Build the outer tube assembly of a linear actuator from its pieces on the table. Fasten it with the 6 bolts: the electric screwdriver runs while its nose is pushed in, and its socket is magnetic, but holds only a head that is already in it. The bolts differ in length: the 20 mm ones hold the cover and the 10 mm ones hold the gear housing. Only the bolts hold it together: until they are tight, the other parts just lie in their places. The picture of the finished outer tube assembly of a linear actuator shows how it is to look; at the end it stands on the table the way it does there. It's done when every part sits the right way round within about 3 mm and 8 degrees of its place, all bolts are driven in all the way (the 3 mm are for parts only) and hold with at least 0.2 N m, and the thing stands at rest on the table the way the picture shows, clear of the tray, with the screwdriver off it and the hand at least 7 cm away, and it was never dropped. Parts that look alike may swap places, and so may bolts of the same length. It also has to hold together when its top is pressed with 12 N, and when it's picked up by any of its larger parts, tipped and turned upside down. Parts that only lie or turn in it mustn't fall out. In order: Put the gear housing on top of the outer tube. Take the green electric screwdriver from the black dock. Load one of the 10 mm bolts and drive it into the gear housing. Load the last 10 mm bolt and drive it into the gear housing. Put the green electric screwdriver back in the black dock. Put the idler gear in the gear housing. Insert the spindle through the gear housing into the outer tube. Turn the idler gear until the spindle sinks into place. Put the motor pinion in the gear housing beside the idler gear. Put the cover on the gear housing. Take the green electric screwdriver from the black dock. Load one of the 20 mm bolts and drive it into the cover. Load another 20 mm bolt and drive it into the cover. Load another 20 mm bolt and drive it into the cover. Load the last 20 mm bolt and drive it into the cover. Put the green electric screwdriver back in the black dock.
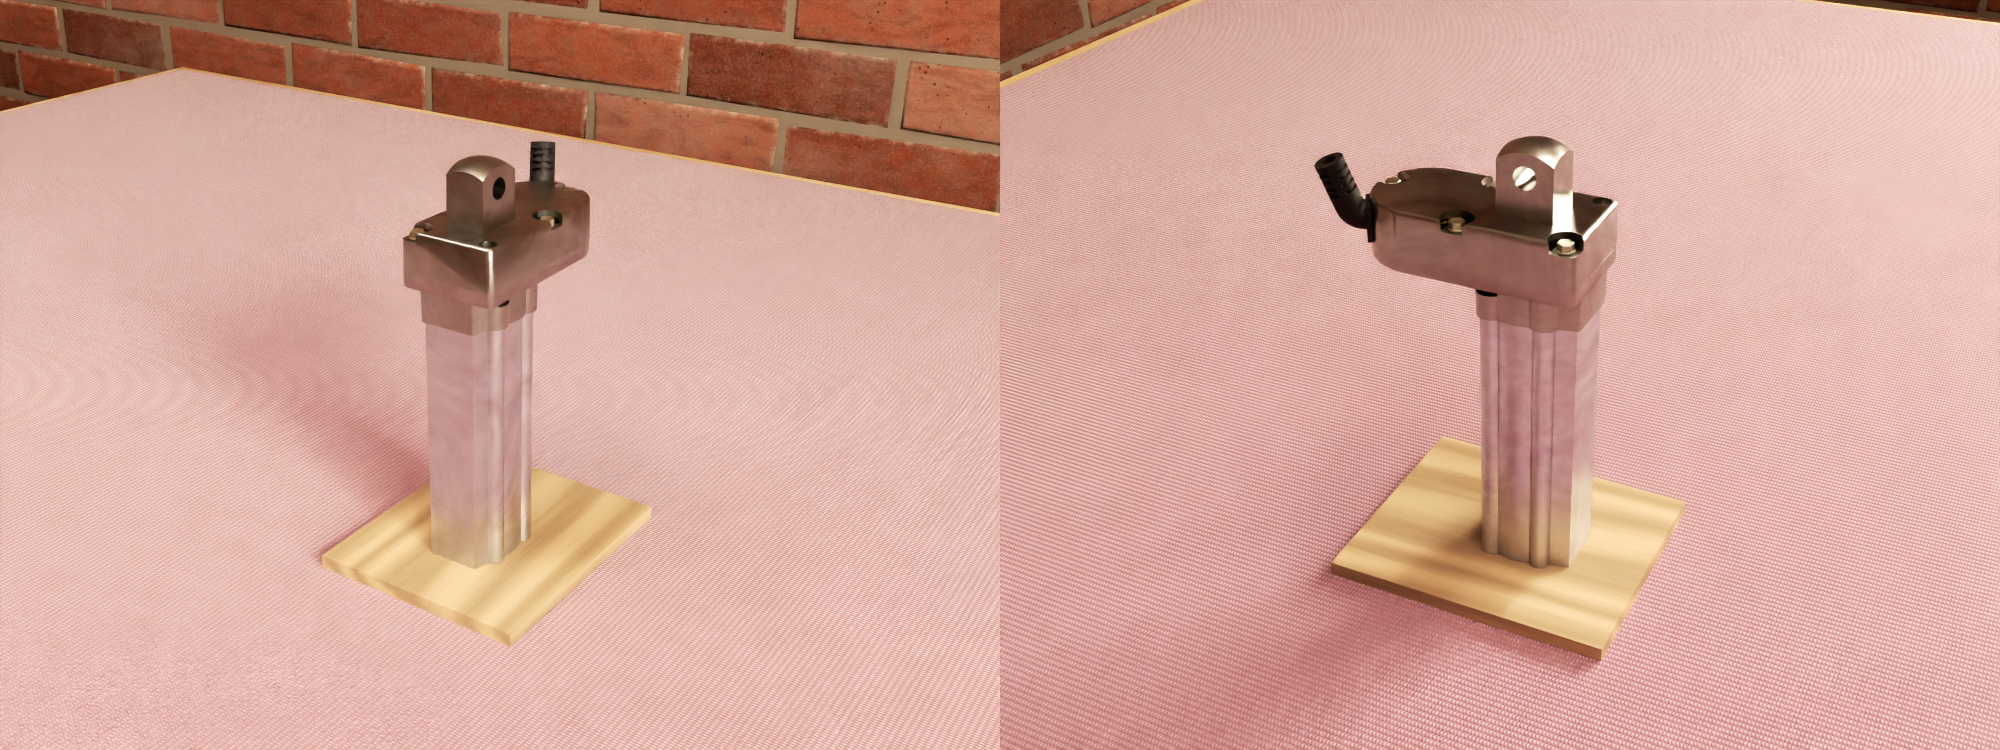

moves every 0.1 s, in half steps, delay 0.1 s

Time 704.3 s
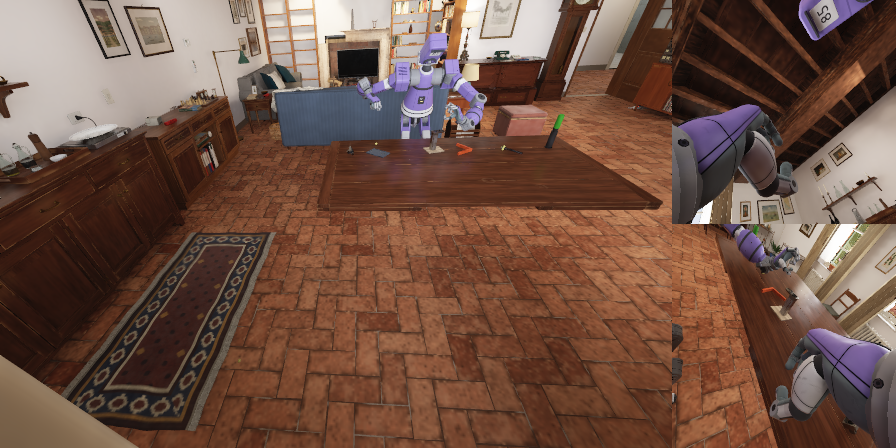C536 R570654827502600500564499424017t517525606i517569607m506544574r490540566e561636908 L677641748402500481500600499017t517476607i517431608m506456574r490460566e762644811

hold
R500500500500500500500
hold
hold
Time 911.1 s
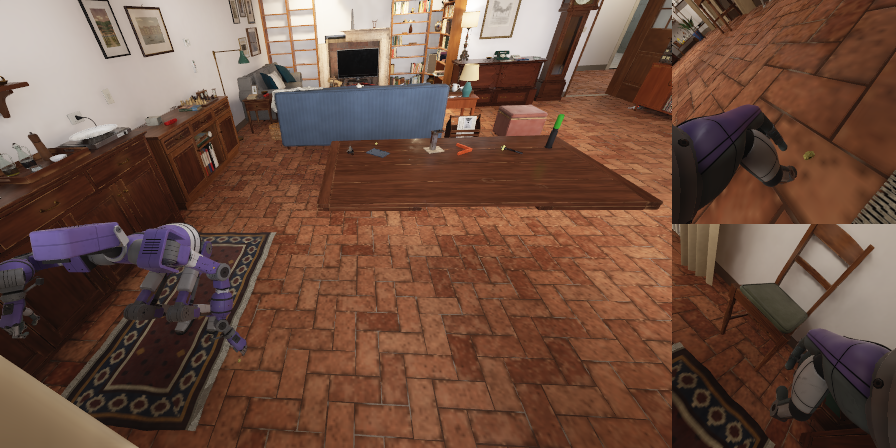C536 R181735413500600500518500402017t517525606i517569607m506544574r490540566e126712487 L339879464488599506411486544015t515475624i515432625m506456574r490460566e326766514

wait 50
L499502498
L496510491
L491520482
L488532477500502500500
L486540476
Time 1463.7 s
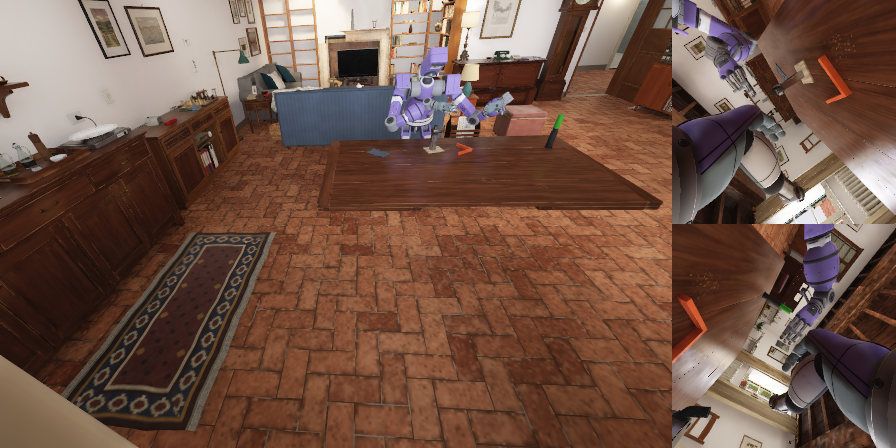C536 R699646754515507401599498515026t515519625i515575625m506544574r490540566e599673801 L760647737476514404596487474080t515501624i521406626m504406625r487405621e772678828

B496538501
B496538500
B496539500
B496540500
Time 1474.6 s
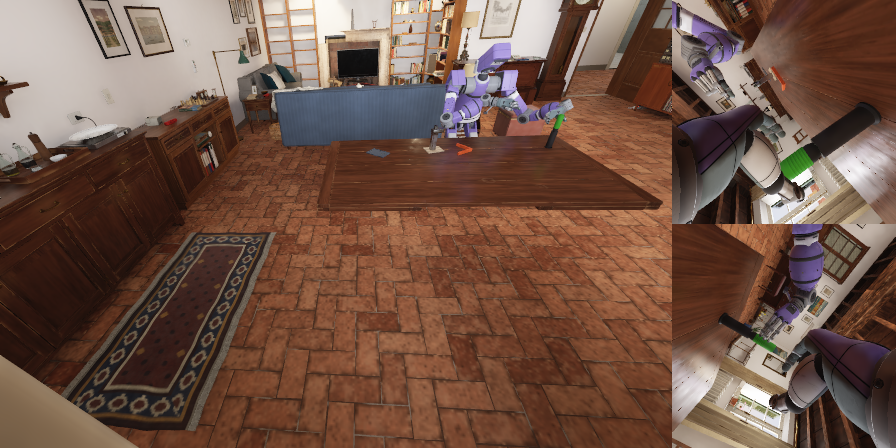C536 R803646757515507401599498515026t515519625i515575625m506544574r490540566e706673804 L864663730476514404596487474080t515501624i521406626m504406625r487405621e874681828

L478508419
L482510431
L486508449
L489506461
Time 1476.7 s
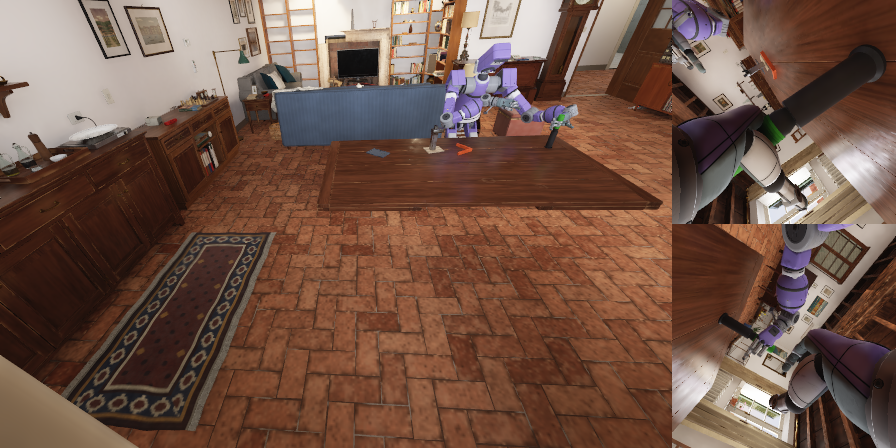C536 R803646757515507401599498515026t515519625i515575625m506544574r490540566e706673804 L858665706476514404596486474071t515510623i516395624m505454585r489458585e868674809

Lm500499495r500501492
Lm500499494r500500492
Lr501500490
Lm501499493r501499489
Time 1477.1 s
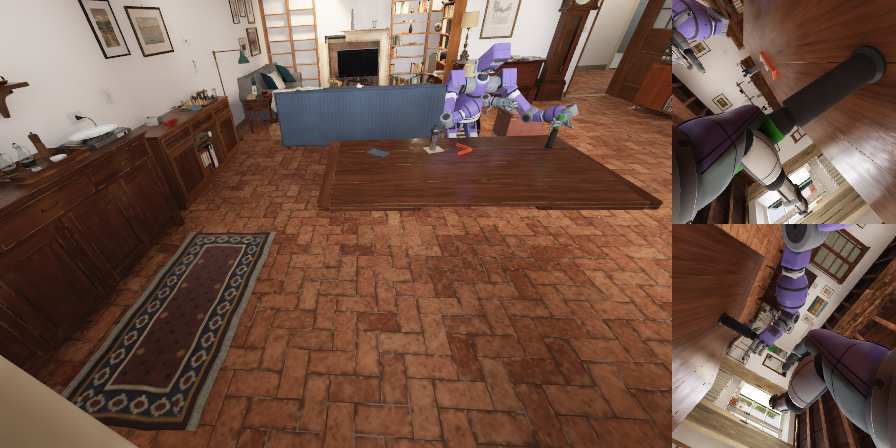C536 R803646757515507401599498515026t515519625i515575625m506544574r490540566e706673804 L858666706476515404596486474072t515512623i516394623m506457579r490461576e868674809

Lm501499493r501499489
Lm500499492r500498488
Lm500498492r500497488
Lt500495501i499511502m500498495r499497489
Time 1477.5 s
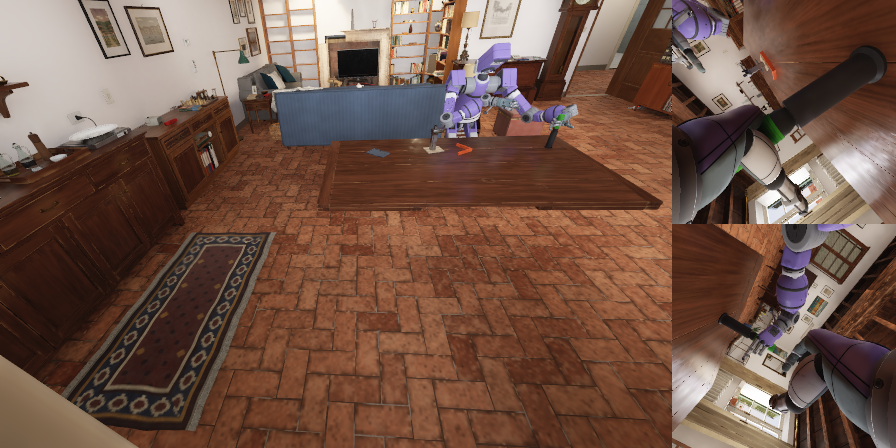C536 R803646757515507401599498515026t515519625i515575625m506544574r490540566e706673804 L858666706476515404596487474071t515512623i516394623m506458577r490463574e868674809

Lt500490501i499517502m500498497r500497491
Lt500489501i499517501r500497492
Lt500487500i500512500
Lt500488500i500511500
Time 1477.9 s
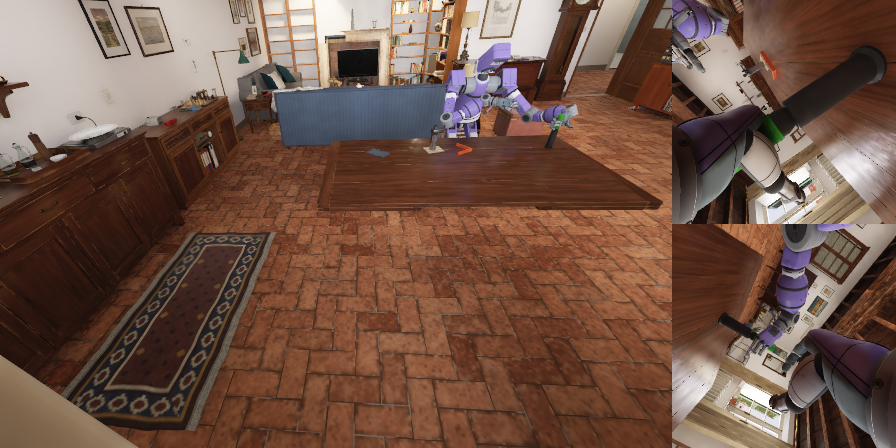C536 R803646757515507401599498515026t515519625i515575625m506544574r490540566e706673804 L858666706476515404596487474052t515502624i515412625m506458578r490462575e868674809

Lt500488500i500512500
Lt500487500i500512500
Lt500489500i500512500
Lt500490500i500512500
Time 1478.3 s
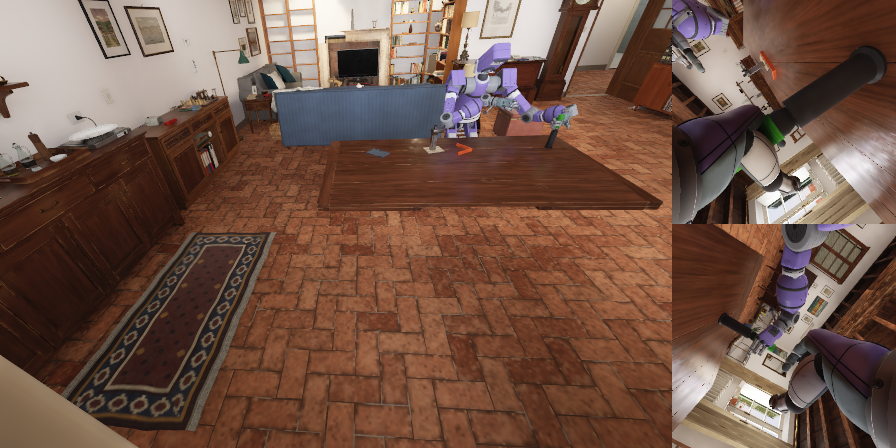C536 R803646757515507401599498515026t515519625i515575625m506544574r490540566e706673804 L858666706476515404596487474030t515486624i515426625m506458578r490462575e868674809

Lt500491500i500506500
Lt500491500i500505500
Lt501500500i500504500m500499496
Lt501492498i502512497m500500495
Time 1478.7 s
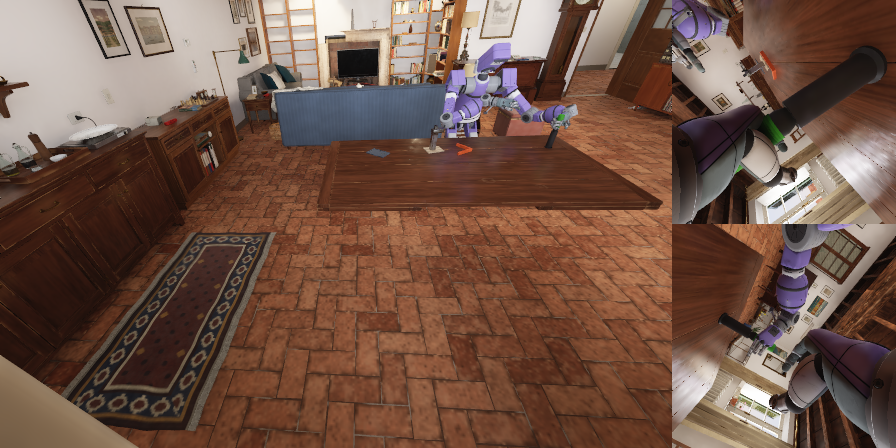C536 R803646757515507401599498515026t515519625i515575625m506544574r490540566e706673804 L858666706476515404596487474014t515475624i515434626m506458578r490462575e868674809

Lt502482495i504520493
Lt502476492i504522490
Lt501483494i502513494
Lt501492497i501509497
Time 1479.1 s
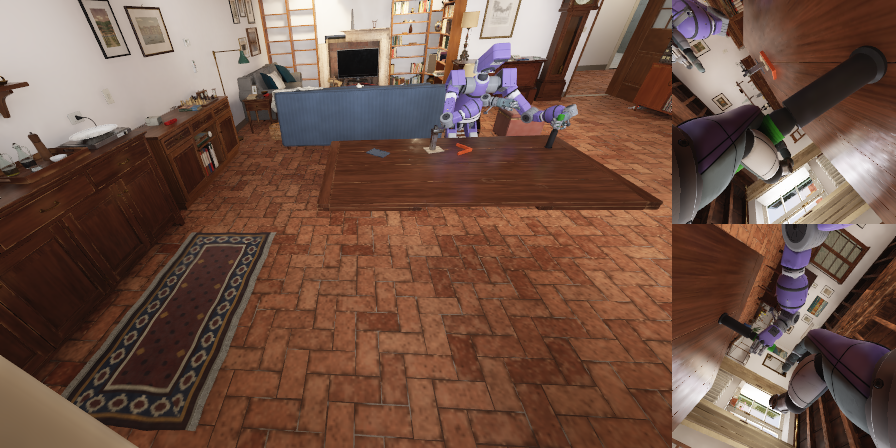C536 R803646757515507401599498515026t515519625i515575625m506544574r490540566e706673804 L858666706476515404596487474000t516462621i518452620m506458578r490462575e868674809

Lt501488496i502513495
Lt502487495i503514494
Lt502484494i503516493m500500495
Lt502482493i502517492
Li503518492
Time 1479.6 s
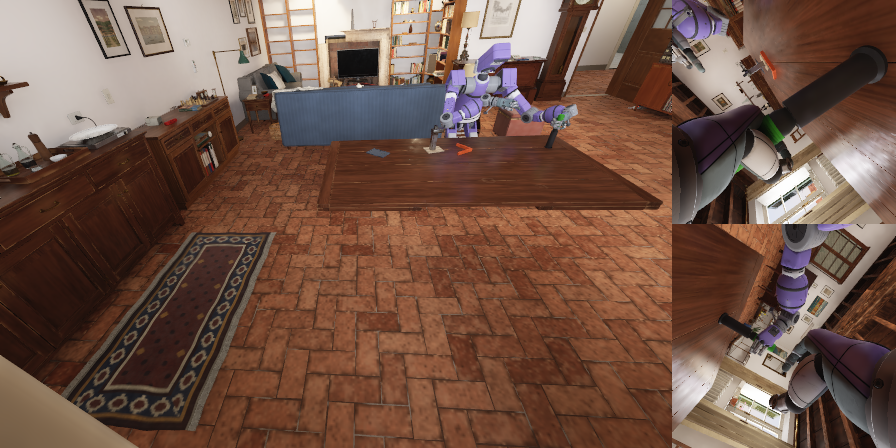C536 R803646757515507401599498515026t515519625i515575625m506544574r490540566e706673804 L858666706476515404596487474000t515462621i518453622m506459578r490462575e868674809

Lt503481493i504519491
Lt503481493m501499495
Lt502485495i502516493
Lt503479491i504521489
hold
Lm500499495
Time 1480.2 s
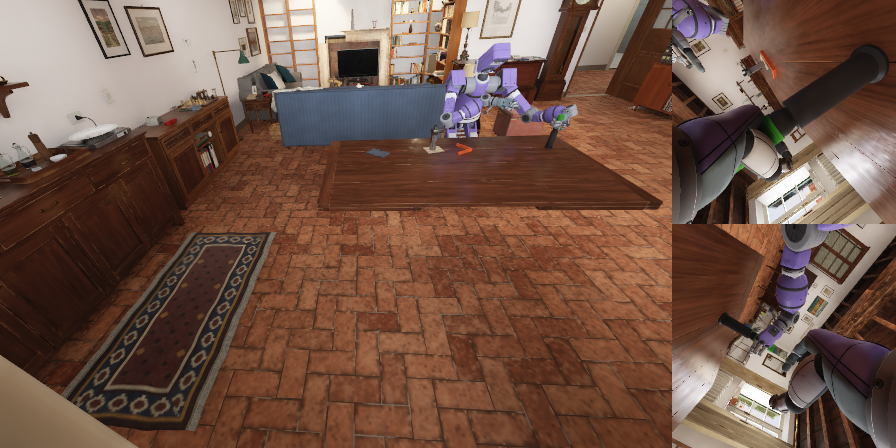C536 R803646757515507401599498515026t515519625i515575625m506544574r490540566e706673804 L857666706476515404596487474000t514462622i518453624m506459577r490462574e868674809

hold
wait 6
L504492498
L504476500
L504450500t504478491i504522488
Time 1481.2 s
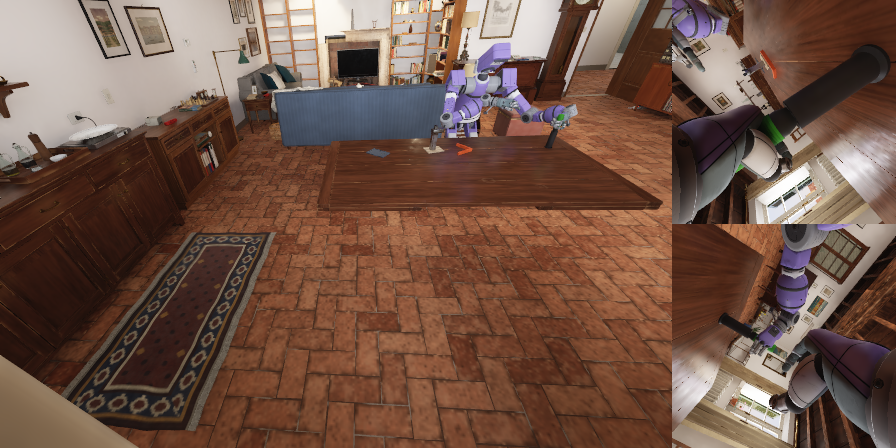C536 R803646757515508401599498515026t515519625i515575625m506544574r490540566e706673804 L857665706477515404596487475000t514461622i518453624m506459577r490463574e868674809

L502428504t505478491i504523488
L499412503
L499404503t505477490i505524487m500499495
L500398500
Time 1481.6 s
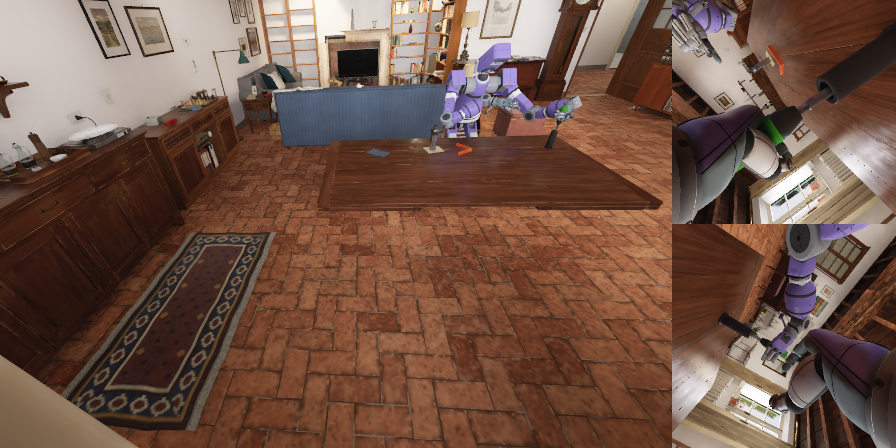C536 R803646757515507401599498515026t515519625i515575625m506544574r490540566e706673804 L858649706476514404596487474000t514461622i518453624m506460577r490463574e871670807

L501400502m500499495
L501402502m500499495
L501408502t506476490
L500422500
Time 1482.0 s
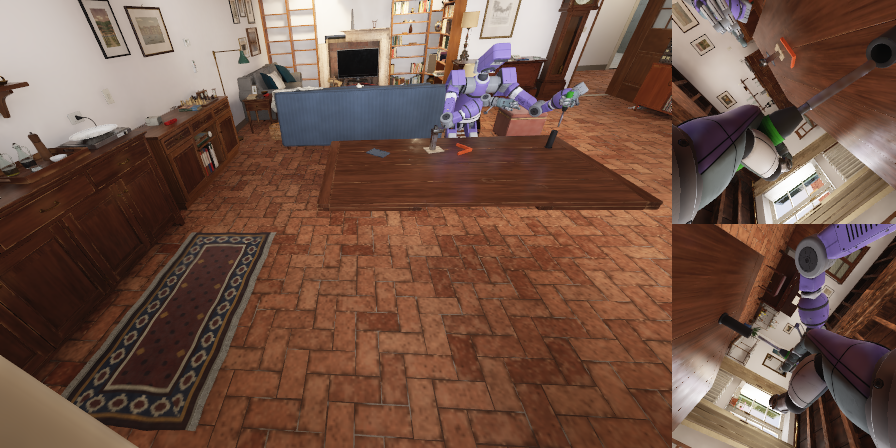C536 R804646757515507401599498515026t515519625i515575625m506544574r490540566e706673804 L858629706476514404596486474000t513462623i517454624m506460576r490462573e874660801

L500442500
L500466500t506475489
L500484500
Lm500499495
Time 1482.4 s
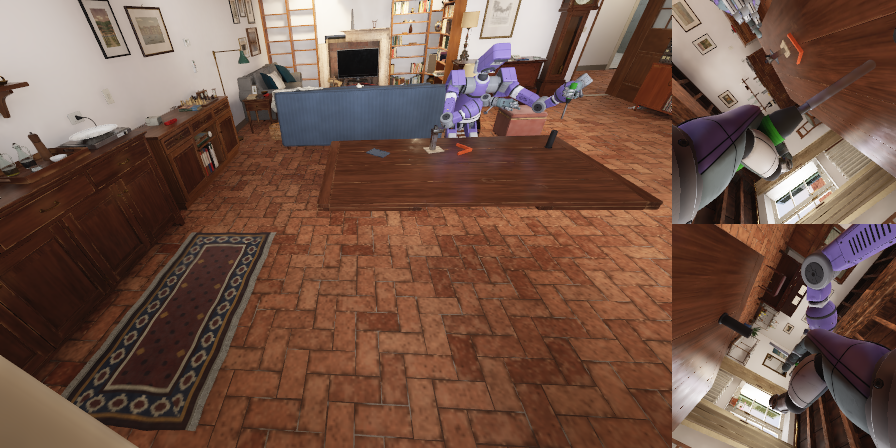C536 R804646757515508401599498515026t515519625i515575625m506544574r490540566e706673804 L858618706476514404596486474000t513462623i518454624m506460576r490462573e874652797

hold
L501498502503500501500
hold
hold
L498500501
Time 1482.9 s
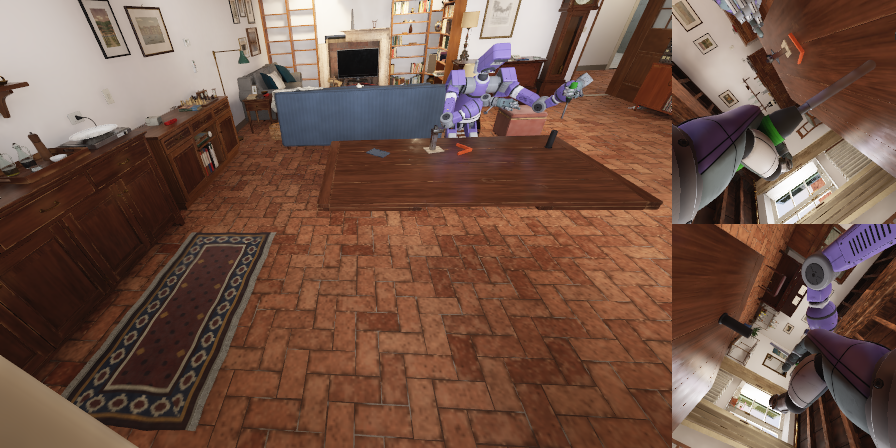C536 R804646757515508401599498515026t515519625i515575625m506544574r490540566e706673804 L858618706476514404596487474000t513462623i518454624m506460576r490462573e875651797

hold
hold
hold
hold
hold
hold
hold
hold
hold
hold
hold
Lt507475489
hold
hold
hold
hold
hold
hold
hold
hold
hold
hold
hold
hold
hold
hold
hold
Li505522488
hold
hold
hold
Li505523487
hold
hold
hold
Li505522488
hold
hold
hold
hold
Lt507474489
hold
hold
Li505523487
hold
hold
Lt507474488
hold
hold
hold
hold
hold
hold
hold
hold
hold
Li505522488
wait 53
Lt507474488
hold
hold
hold
hold
hold
hold
Rt500499500i500501500
Rt500494501i499508502
Rt500484501i499518501
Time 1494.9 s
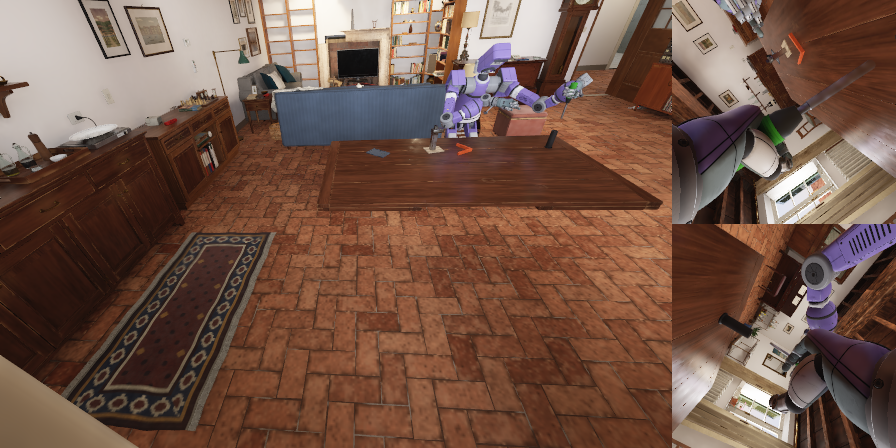C536 R803646757515508401599498515026t515518625i515576625m506544574r490540566e706673804 L858618706476514404596487474000t514461623i517453624m506460576r490462573e874651797

Rt500475500i500525499
Rt500476498i501522497
Rt500484497
hold
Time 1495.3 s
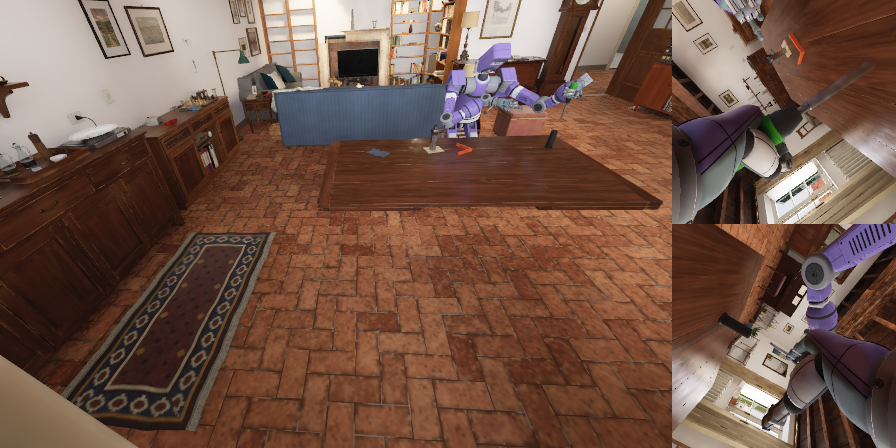C536 R803646757515508401599498515066t515492624i515603625m506544574r490540566e706673804 L858618706476514404596487474000t514461623i517453624m506460576r490462573e874651797

hold
hold
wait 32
R499502498502500499500
R493508490506502499500
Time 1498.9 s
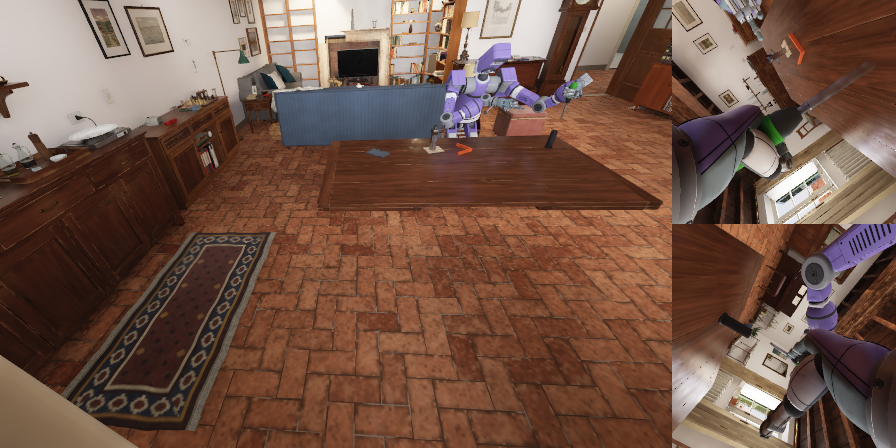C536 R803646757515508401599498515071t515488623i515604624m506544574r490540566e706673804 L858618706476514404596487474000t514461623i517453624m506460576r490462573e874651797

R480518478516508497500e487488495
R467526465526512494500e478478491
R455534453536518491500e471470490
R438540442543526488500e464462491 Lt507473487
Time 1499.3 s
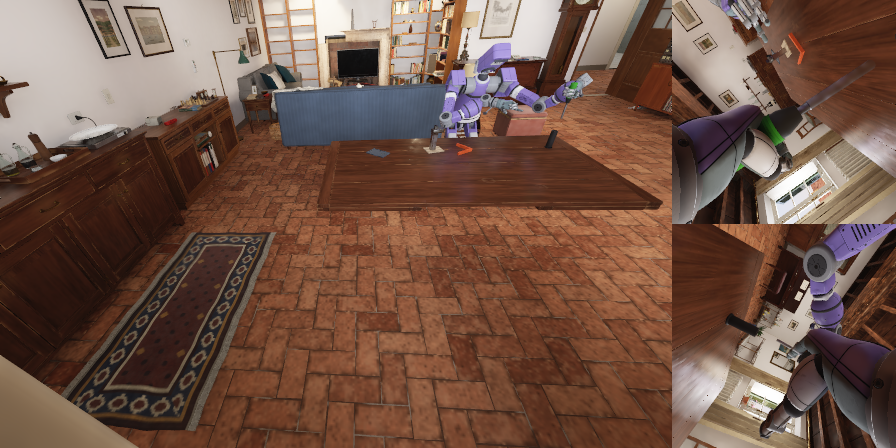C536 R801649754512515402599495511071t515488623i515604624m506544574r490540566e703671803 L858618706476514404596487474000t514461623i517453624m506460576r490462573e874651797

R420540433551534481500e456454493
R401536431556542474500e450448493
R386526431558552469500e446442495
R369516433559562462500e445434501 Lt507474488
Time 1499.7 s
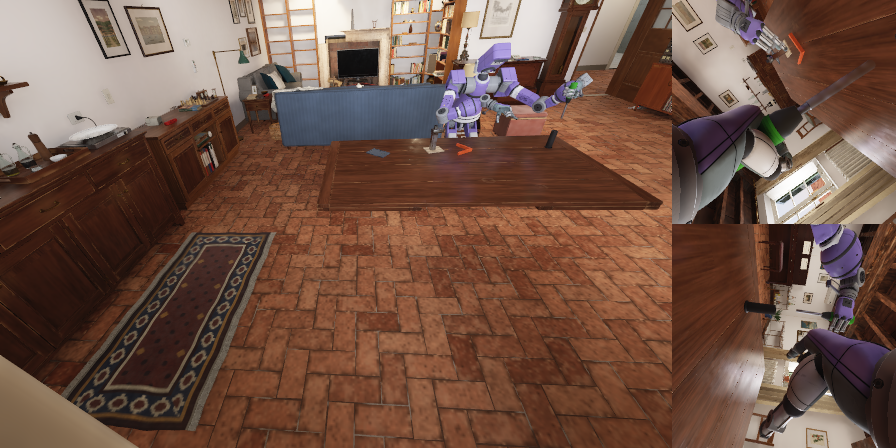C536 R783659739493551415597483482071t515488623i515605624m506544574r490540566e694661801 L858618706476514404596487474000t514461623i517453624m506460576r490462573e874651797

R359504440558572456500e445430505
R357496450552578452500e448430508
R354492456545586451500e452428510
R353492465538592455500e461430512
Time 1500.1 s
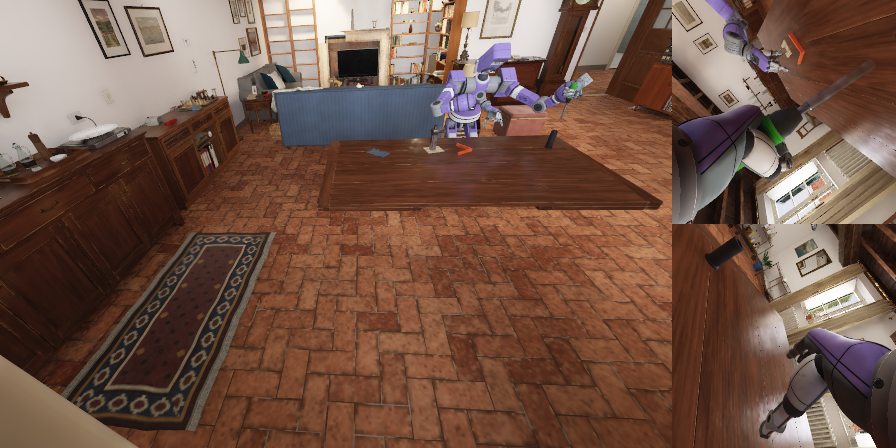C536 R753662727481586452566475429071t515488623i515605624m506544574r490540566e683647802 L858618706476514404596487474000t514461623i517453624m506460576r490462573e874651797

R349492470533600459500e468430511
R349494479523602466500e474432511
R346490487514604471500e476436514
R346482496505604475500e479442517
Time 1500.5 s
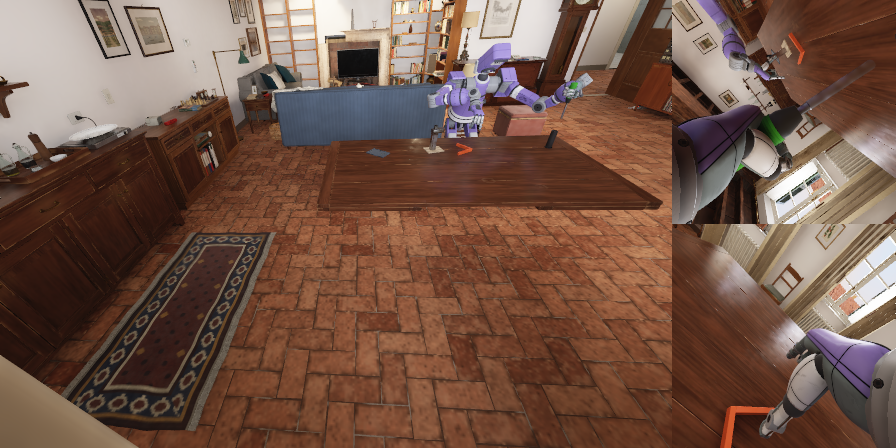C536 R722662722488598487496486401071t515488623i515605624m506544574r490540566e675633805 L858618706476514404596487474000t514461623i517453624m506460576r490462573e874652797

R352476504500600478500e482448518
R357472513495596480500e485452519
R374472520490586485500e487460520
R387470524488578488500e487464520 Le497500499
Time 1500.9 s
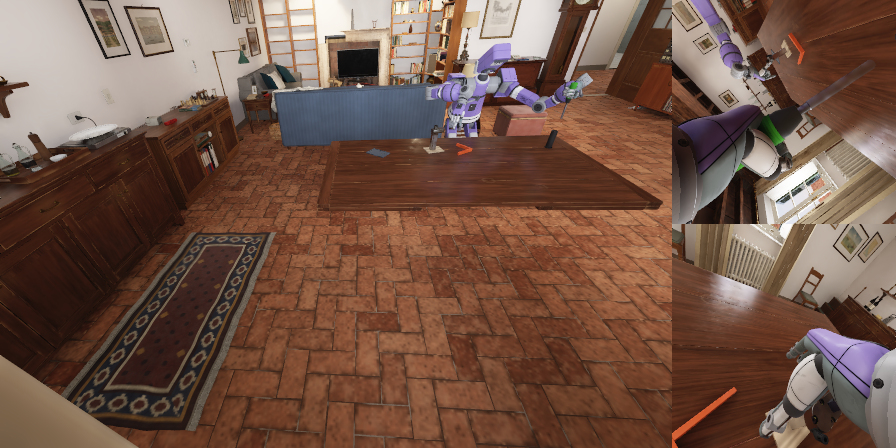C536 R690657722500600493429495430071t515488623i515605624m506544574r490540566e671621809 L858618706476514404596487474000t514461623i517453624m506460576r490462573e874651797

R406476526489566492500e489472514
R421478526490556494500
R441476520491542495500e495482509
R461488515495528498500
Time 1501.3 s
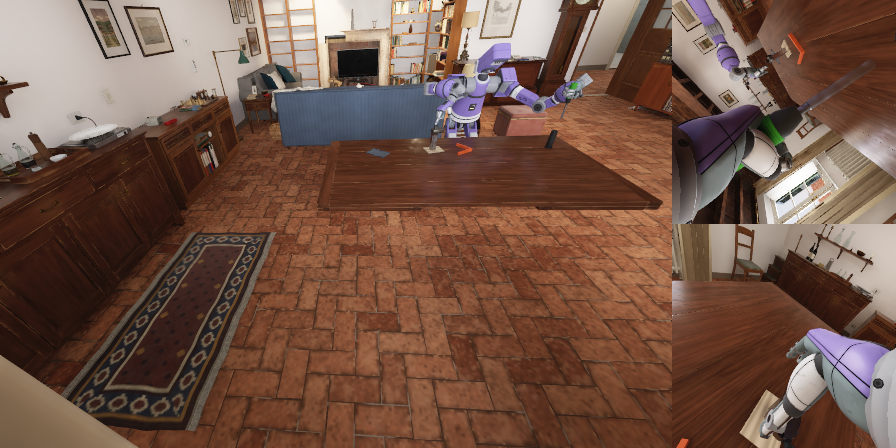C536 R671652726503599485405498470071t515488623i515605624m506544574r490540566e668615813 L858619706476514404596487474000t514461623i517453624m506460576r490462573e874652797

R481496507497514499500
R495502503
hold
hold
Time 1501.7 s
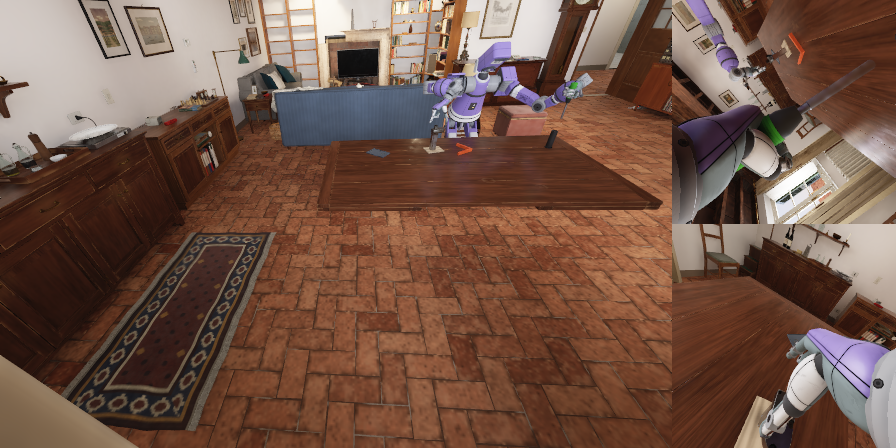C536 R663650729502598481401499488071t515488623i515605624m506544574r490540566e668614814 L858618706476514404596487474000t514461623i517453624m506460576r490462573e874651797

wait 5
Li504522488
hold
hold
Rt500508502i500498501 Li504522488
R500500500t500513501i499492501
Rt500515500i499488501
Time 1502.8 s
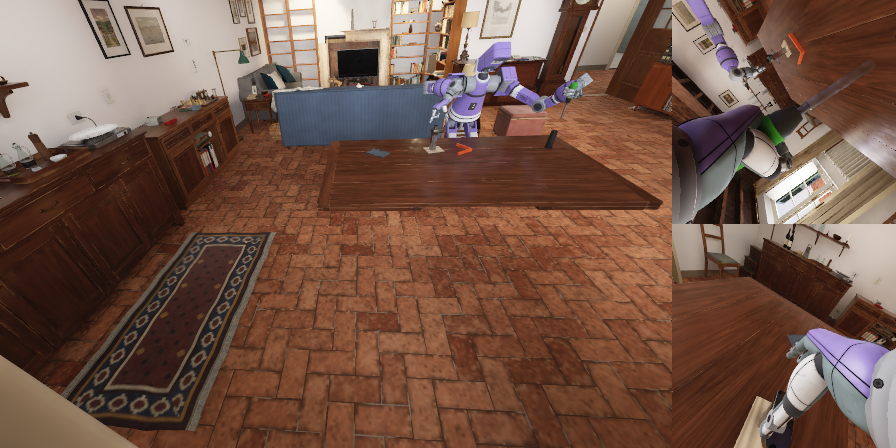C536 R664650729502598481401499487070t515489623i515604624m506544574r490540566e668614814 L858618706476514404596487474000t514461623i518453624m506460576r490462573e874651797

Rt500512495i500488498
Rt500511488i500488491
Rt501511484i501488484
Rt501510487i501489485
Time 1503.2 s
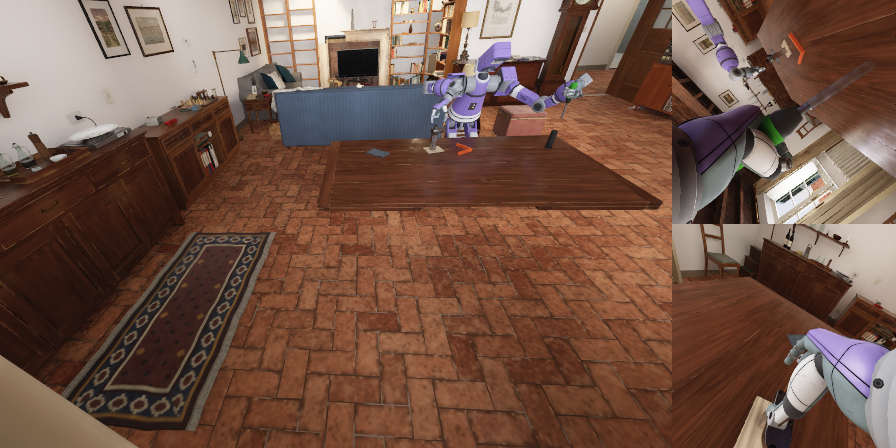C536 R664650729502598481401499487043t515508619i515588623m506544574r490540566e668614814 L858618706476514404596487474000t514461623i518453624m506460576r490462573e874651797

R500500500t501512493i501490491
Rt501511497i501490497
Rt501511499i501490499
Rt501508500i502488500
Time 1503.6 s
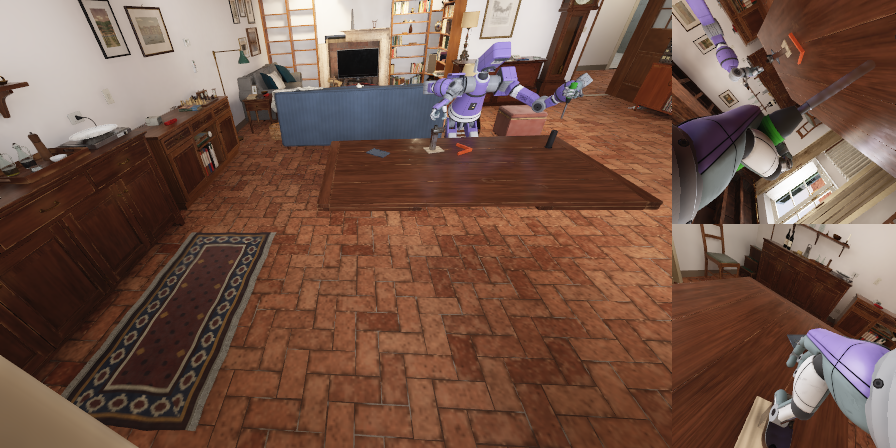C536 R664650729502598481401499487022t517522607i516573608m506544574r490540566e668614814 L858618706476514404596487474000t514461623i518453624m506460576r490462573e874651797

Ri501495500
Rt500503500i500495500
Rt500499499i500498499 B500498500
Rt500501498i501491497m500500498r500500498 B499495500
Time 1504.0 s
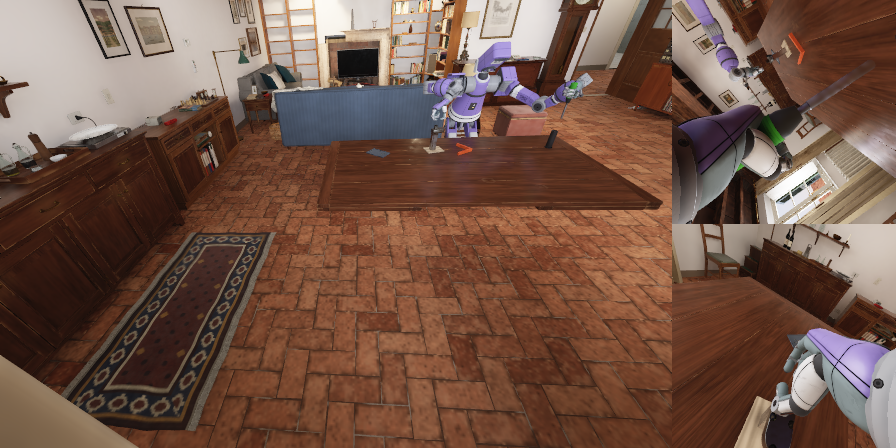C536 R664650729502598481401499487009t518530607i518564608m506544574r490540566e668614814 L858618706476514404596487474000t514461623i518453624m506460576r490462573e874651797

Rt501510494i503485492m500500497r500500497 B499491500
Rt502517492i504483490m500500497r500500497 B499488500
Rt500498502i499506503m500500502r500500502 Lt508474487 B498486500
Rt499495503m500500502 B497483500
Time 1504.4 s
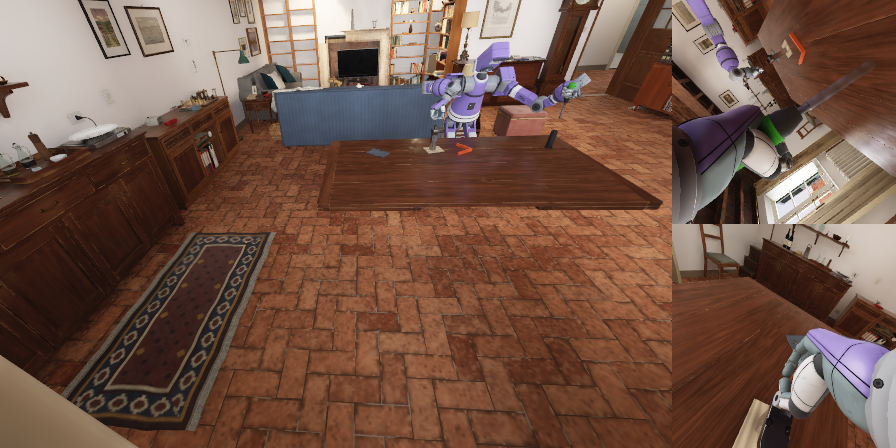C536 R660650729501598481401499487000t518538602i520550601m506544572r490540563e664614814 L854618707476514404596487474000t514461623i518453624m506460576r490462573e871651798

Rm500500502 B497480500
Rt499498502m500500501 B497478500
Rt500499501 Lt507474488 B497475500
B497473500
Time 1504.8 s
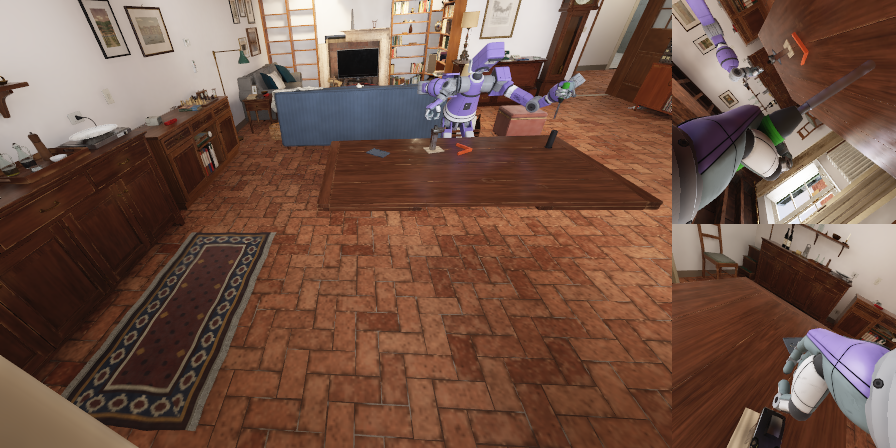C536 R652650731501598481401499487005t517533605i518561608m506544574r490540566e656614816 L846618709476514404596487474000t514461622i518453624m506460576r490462573e863651800

B497470500
B496468500
Lt508474488 B496466500
B495465500
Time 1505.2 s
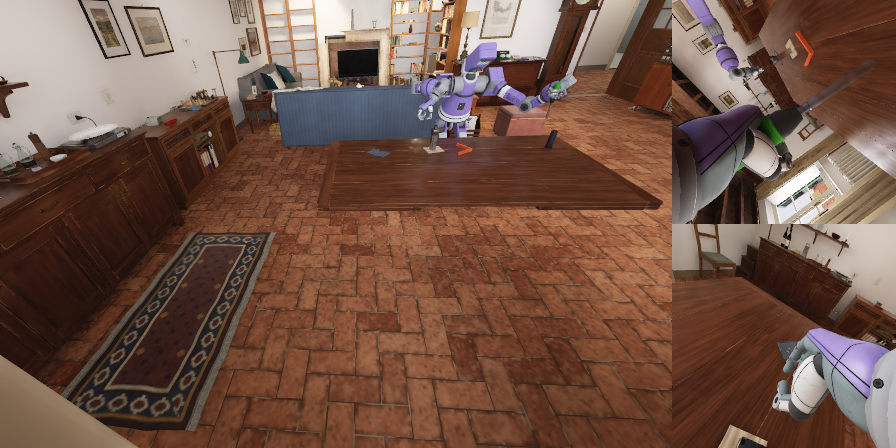C536 R640650734501598481401499487005t517532606i518561608m506544574r490540566e644614819 L834618711476514404596487474000t514461623i518453624m506460576r490462573e850651802

B495464500
B495463500
B495461500
B495460500
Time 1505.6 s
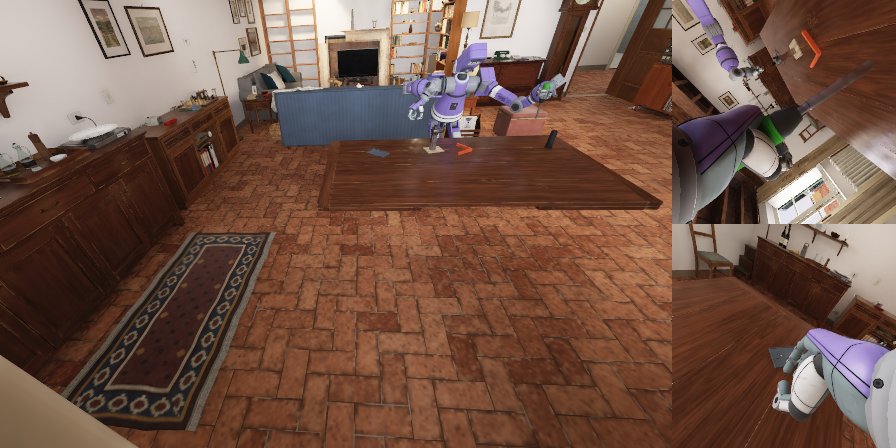C536 R625650737501598481401499487005t517532606i518561608m506544574r490540566e629614822 L819618714476514404596487474000t514461623i518453624m506460576r490462573e835651805

B495460500
B495460500
B495460500
B495460500
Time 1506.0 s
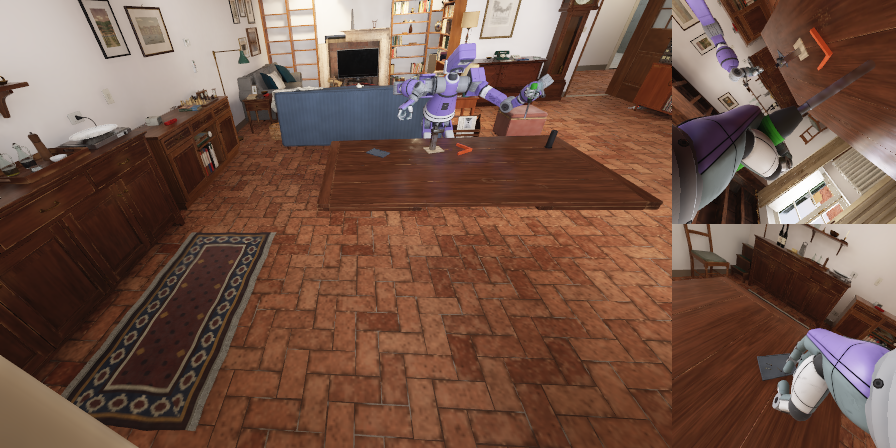C536 R608650741501598481401499487005t517532606i518561608m506544574r490540566e612614825 L802618718476514404596487474000t514461623i518453624m506460576r490462573e818651809

B495460500
B495461500
B495463500
B495463500
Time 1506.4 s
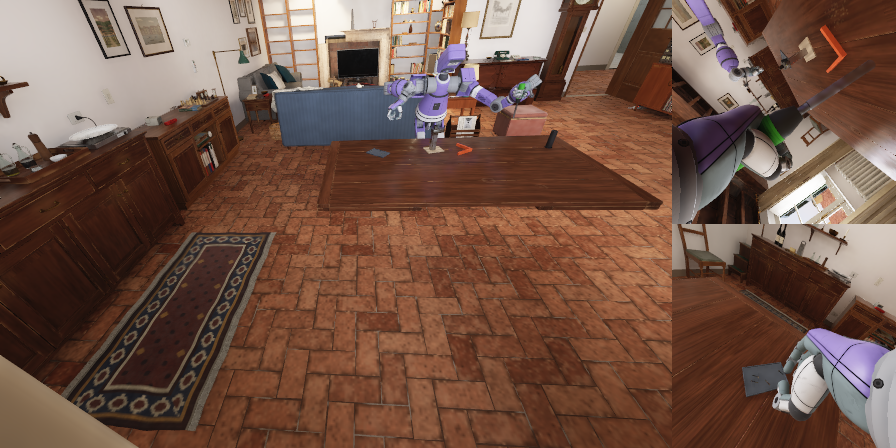C536 R591650744502598481401499487005t517532606i518561608m506544574r490540566e595614829 L785618721476514404596487474000t514461623i518453624m506460576r490462573e801651812

B496464500
B496465500
B496468500
B496469500
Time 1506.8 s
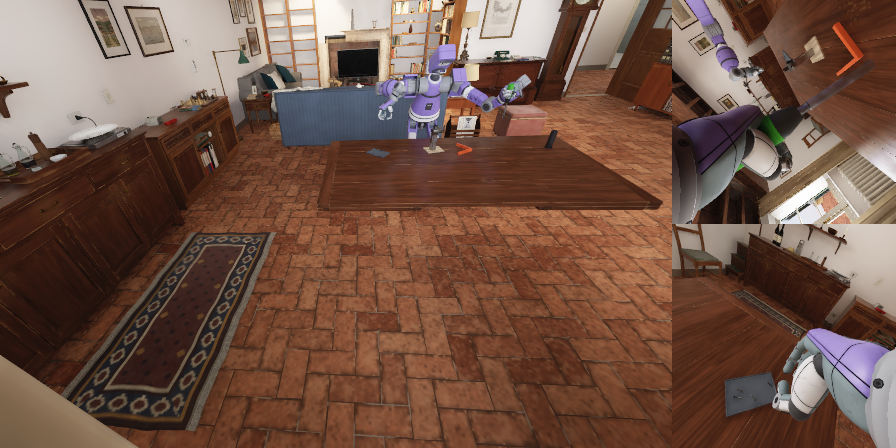C536 R575650747502598481401499487005t517532606i518561608m506544574r490540566e580614832 L769618725476514404596487474000t514461623i518453624m506460576r490462573e786651816

B496471500
B496473500
B497476500
L503500501502500499500 B498479500
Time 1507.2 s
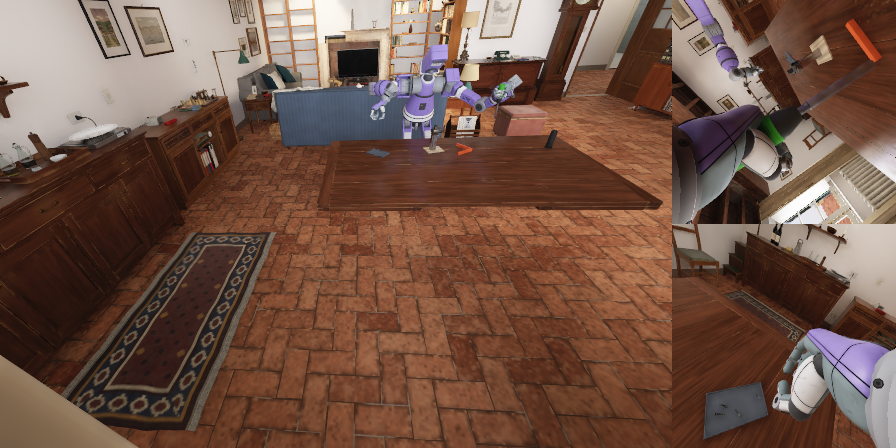C536 R563650750502598481401499487005t517532606i518561608m506544574r490540566e567614835 L757618727476514404596487474000t514461623i518453624m506460576r490462573e774651818

L502500499 B498482500
B498485500
B498487500
B499490500
